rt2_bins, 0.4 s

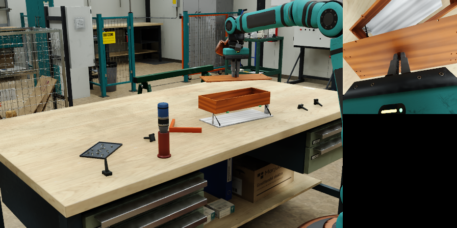R 779 -64 182, 1 0 -100, 41 91 0, 7. Camera -587 1229 505, 80 -54 -26, -57 -82 -2

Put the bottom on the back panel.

0 89 164 116 129 127 184 255
